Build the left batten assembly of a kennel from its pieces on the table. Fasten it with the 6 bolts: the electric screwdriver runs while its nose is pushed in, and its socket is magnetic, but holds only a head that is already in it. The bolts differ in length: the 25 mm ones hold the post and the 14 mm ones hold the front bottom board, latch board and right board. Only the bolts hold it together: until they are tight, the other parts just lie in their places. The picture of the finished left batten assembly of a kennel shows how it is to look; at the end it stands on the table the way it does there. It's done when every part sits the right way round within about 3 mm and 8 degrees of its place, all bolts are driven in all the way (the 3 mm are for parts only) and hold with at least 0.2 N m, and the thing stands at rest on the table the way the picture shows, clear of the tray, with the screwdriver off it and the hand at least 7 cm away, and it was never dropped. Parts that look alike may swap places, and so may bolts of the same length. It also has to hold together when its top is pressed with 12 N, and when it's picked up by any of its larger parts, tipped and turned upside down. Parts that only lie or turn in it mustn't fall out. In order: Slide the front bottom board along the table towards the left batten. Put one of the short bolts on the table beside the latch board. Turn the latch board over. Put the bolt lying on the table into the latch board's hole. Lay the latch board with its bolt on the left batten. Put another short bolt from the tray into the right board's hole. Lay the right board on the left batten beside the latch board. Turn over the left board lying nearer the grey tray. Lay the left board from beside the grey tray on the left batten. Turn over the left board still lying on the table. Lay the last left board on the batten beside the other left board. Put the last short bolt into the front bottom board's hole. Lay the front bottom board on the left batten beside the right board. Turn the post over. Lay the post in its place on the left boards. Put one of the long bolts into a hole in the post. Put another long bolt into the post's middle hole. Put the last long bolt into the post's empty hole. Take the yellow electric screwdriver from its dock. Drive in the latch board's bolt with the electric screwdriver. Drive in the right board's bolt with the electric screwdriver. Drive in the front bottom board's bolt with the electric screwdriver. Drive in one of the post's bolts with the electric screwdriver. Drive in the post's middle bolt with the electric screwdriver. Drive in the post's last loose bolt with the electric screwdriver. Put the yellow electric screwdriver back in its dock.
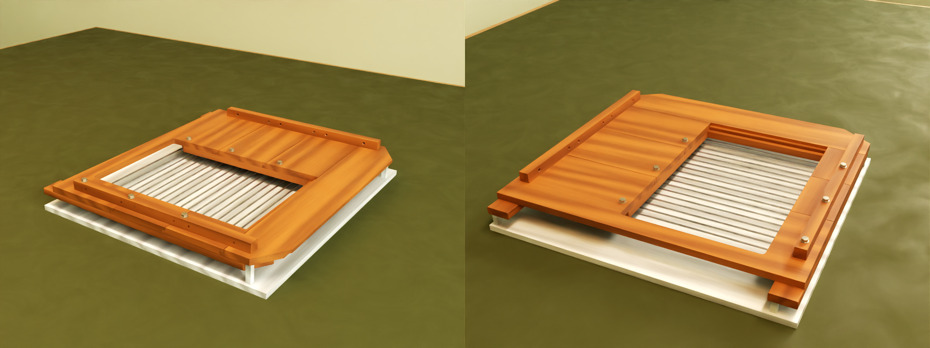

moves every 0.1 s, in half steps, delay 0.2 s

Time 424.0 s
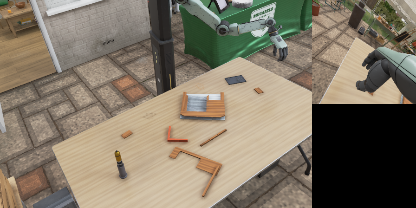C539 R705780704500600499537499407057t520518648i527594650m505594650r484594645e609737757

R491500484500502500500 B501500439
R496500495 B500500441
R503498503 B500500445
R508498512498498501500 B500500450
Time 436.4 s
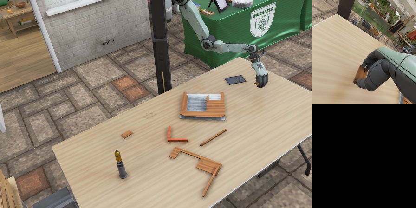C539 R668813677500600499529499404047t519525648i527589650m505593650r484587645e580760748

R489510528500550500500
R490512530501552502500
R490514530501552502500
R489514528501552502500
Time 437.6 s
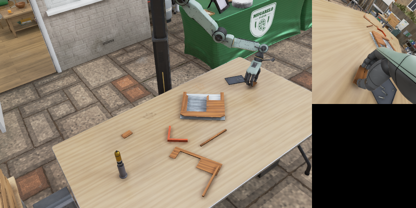C539 R660824695500600499426499432047t519525648i527589650m505593650r484587645e601745749

R499512502502504499500
R498508501
hold
R500502500
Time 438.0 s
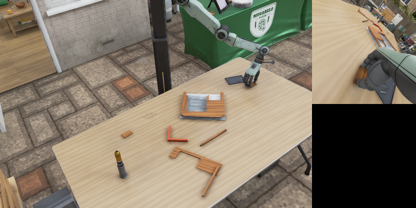C539 R659827696500600499421499438047t519525648i527589650m505593650r484587645e606740747

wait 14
Rt502512498i500494499m500495499r500502500
Rt501501500i500501500m500499500r500506500
Rt501494500i500505500m500501500r500508500
Rt500492500i500506500m500502500
Ri500506500
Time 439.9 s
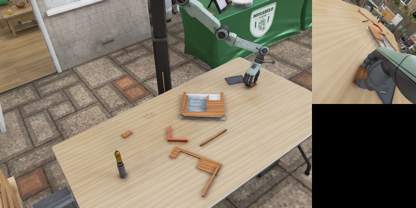C539 R659827696499600500421499438047t519525648i527589650m505593650r484591645e606740747

R500502500
Rt500499500i500501500
Ri500499500
hold
hold
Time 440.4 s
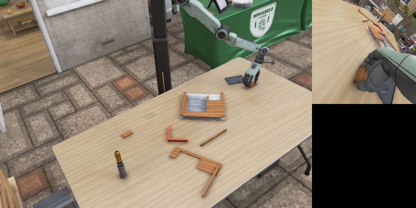C539 R659827696499600500421499438058t519517648i527595650m505595650r484595645e606740747

Rm501500500
hold
hold
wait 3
Rm499500499
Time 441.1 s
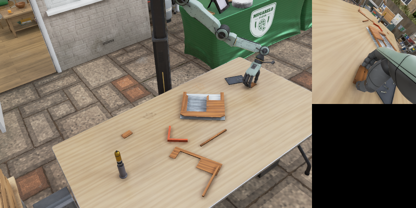C539 R659827696499600500421499438058t519517648i527595650m506595650r484595645e606740747

hold
Rm499499500
hold
R500496500
R500490500
R500476500
R500464500500498500500
R500458500500494500500
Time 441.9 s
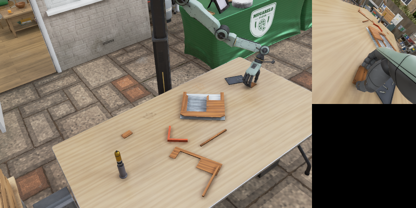C539 R659826696499600500421499438058t519517648i527595650m505594650r484595645e606740747

R500460500500486500500
R501470498500470500500
R503486495500456500500
R503494495498448501500
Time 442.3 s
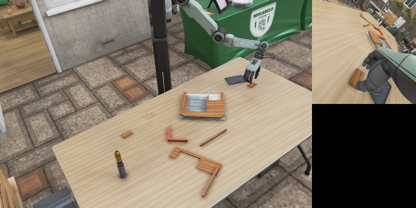C539 R660817696500600500427500432058t519517648i527595650m505594650r484595645e601746750

R505496496498444501500
R505496496500444500500
R503498495500444500500
R503498495499444498500
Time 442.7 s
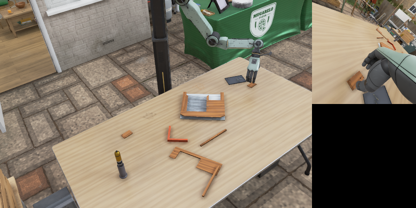C539 R661815695499600500460499408058t519517648i527595650m505594650r484595645e590756754

R503498495499444498500
R503498495499446498500
R503498495499446498500
R503498495500444500500
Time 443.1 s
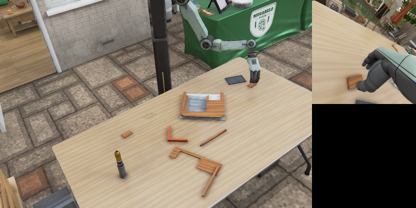C539 R661815694500600500502500400058t519517648i527595650m505594650r484595645e579763757

R503498495500444500500
R503498495499444498500
R503498495501444498500
R503498495501446498500
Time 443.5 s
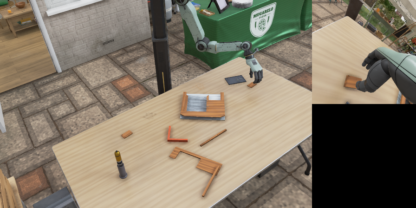C539 R662814693499600499544500410058t519517648i527595650m505594650r484595645e570766757

R505500495501446498500
R505500495502444499500
R505498495500444500500
R505498495501444498500
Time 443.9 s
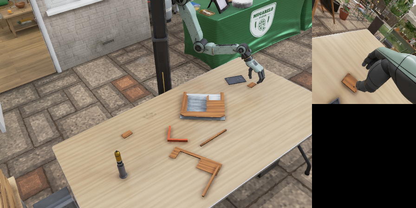C539 R663814692500600499577499437058t519517648i527595650m505594650r484595645e565768755

R503498495502444499500
R503498495502446499500
R505498495502444499500
R505500495502444499500
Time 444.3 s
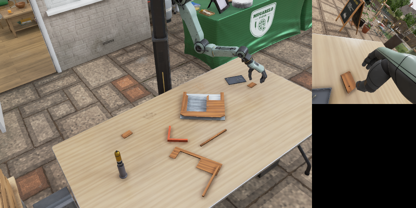C539 R664813691500600499595499470058t519517648i527595650m505594650r484595645e566766749

R503498495502444499500
R503498495502446499500
R503498495501446502500
R503500495501444502500
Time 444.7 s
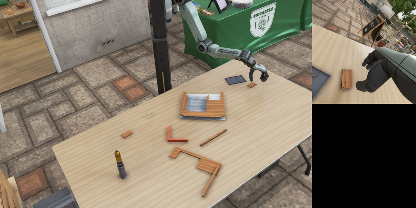C539 R665813690501600500598499518058t519517648i527595650m505594650r484595645e572761740

R505498496502448499500
R503498497502460499500
R501498498500474500500
R499500498500488500500
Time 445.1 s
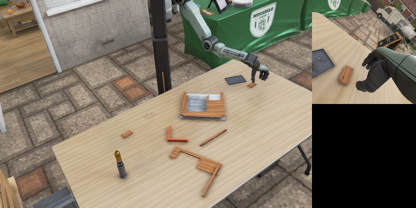C539 R665813690501600500585499552058t519517648i527595650m505594650r484595645e580752729

R500500500501496502500
hold
hold
hold
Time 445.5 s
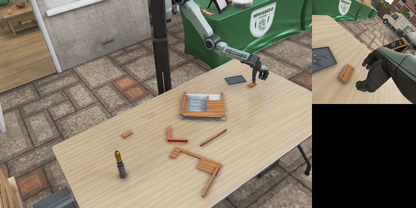C539 R665813689501600501578499563058t519517648i527595650m505594650r484595645e584747726

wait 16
R498500499
R491500496 B502500502
R484500494500502500500 B506500506
R479500493 B509500509
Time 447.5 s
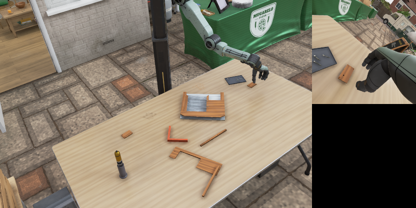C539 R665813689500600501578499562058t519517648i527595650m505594650r484595645e584747726

R477502492500502500500 B511500511
R475502490 B511500511
R474500489500502500500 B509500510
R478498487 B506500506
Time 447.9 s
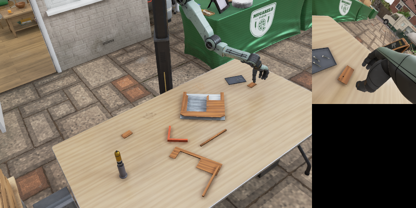C539 R666813690501600501578499563058t519517648i527595650m505594650r484595645e585750728

R486500487500502500500
R490500486500504500500
R492500488
hold
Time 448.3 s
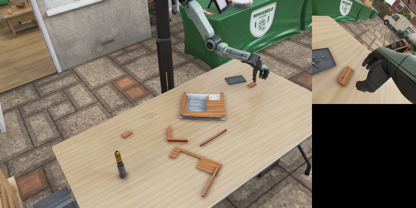C539 R667813691501600500577499564058t519517648i527595650m505594650r484595645e586751729

R499500498
hold
hold
hold
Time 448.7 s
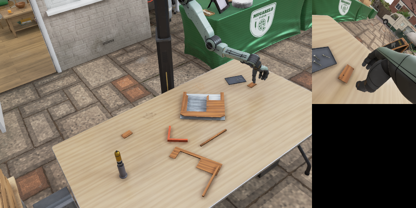C539 R665813689501600501578499563058t519517648i527595650m505594650r484595645e586751728

hold
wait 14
R499502504t500498500i500502500m501503500r500503500
R495510518501500498500t500496500i500505500m501505500r500505500
R488520532503498497500t500498500i500502500m500503500r500502500
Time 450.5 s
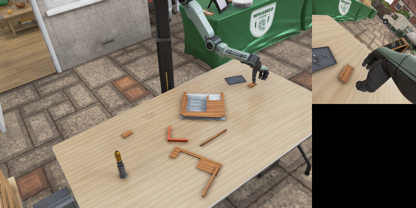C539 R665813689501600501578499563058t519517648i527595650m505594650r484595645e586751728

R485534544505498495500t500496500i500504500m500504500r500504500
R488544545505498495500t500493500i500506500m500506500r500506500
R492544531t500492500i500507500m500507500r500507500
R497536513i500505500m500505500r500505500
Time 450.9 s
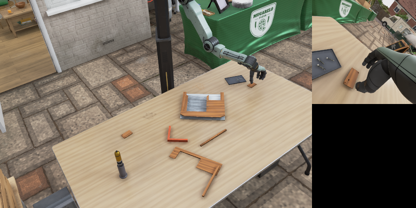C539 R663819697504600503577495563067t519513648i527599650m505599650r484600645e582755732

R499528502
R498520499
R498512499
R498506499
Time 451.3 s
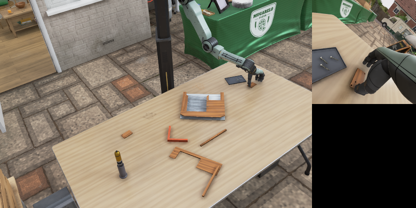C539 R662826700504600504577494564080t519507648i527605650m505605650r484606645e581757735

R498506499
R498508499t501501500
R498506499t501502501
R498506499t501503501i500498500m500498500r500498500
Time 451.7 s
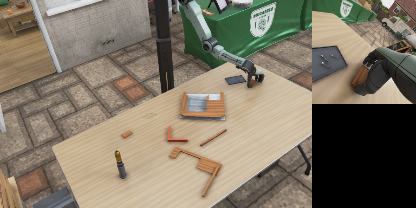C539 R662828699504600504577494564081t519505648i527605650m505605650r484606645e581757734

R496504499t500506500m500499500r500494500
R494504500t500510500i500496500m500498500
R493504498m500499500
R493502498t501508500i500497500m500498500r500498500
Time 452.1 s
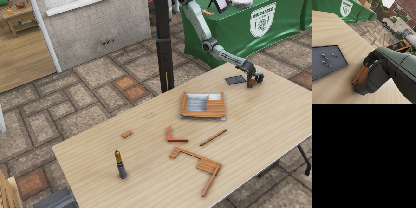C539 R661828699504600503577495564078t519507649i527604650m505604650r484604645e580757734

R495504497t501507500i500497500m500497500r500497500
R495504497t501506500i500497500m500497500r500496500
R493502498t501506500i500497500m500497500r500496500
R493502498t501506500i500497500m500497500r500497500
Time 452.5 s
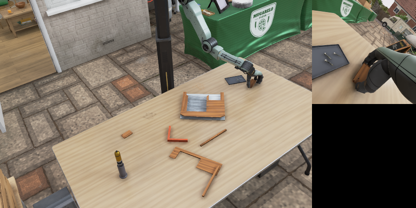C539 R659828698504600503577495564067t519514648i527600650m505602650r484599645e580757734

R493502496t501505500i500497500m500496500r500497500
R493502496t501505500i500497500m500496500r500497500
R493504496t501504500i500496500m500496500r500496500
R493504496t501505500i500495500m500496500r500496500
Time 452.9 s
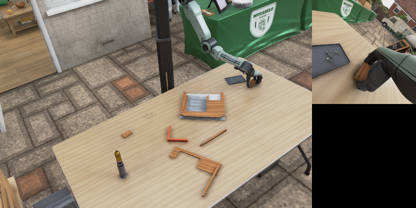C539 R658828697504600503577495564057t519520648i527596650m505597650r484594646e579757734

R493502496t501504500m500496500r500496500
R493502496t501505500i500495500m500496500r500496500
R493502496t501506499i500495499m500496499r500496500
R493502496t501506499i500494499m500495499r500496500
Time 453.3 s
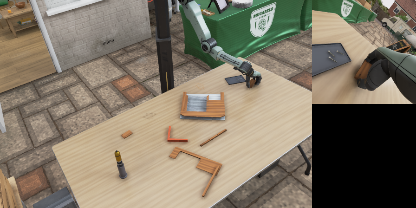C539 R657828695504600504577494564046t519527648i527591650m505592650r484589646e578757733

R495502495t501506499i500495499m500495499r500496500
R495502495t501506499i500495500m500496500
R495500495t501507499i500495500m500496500r500497500
R495500495t501507499i500495500m500496500r500497500
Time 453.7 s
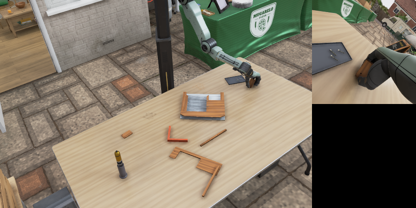C539 R655828694504600504577494564033t520534647i527584649m505586649r484584646e578757733

R495500495t500507499i500495499m500496500r500497500
R495500497t500507499i500495499m500496500r500496500
R498500499t500507499i500495499m500496500r500496500
Rt500507498i500495499m500496499r500496500
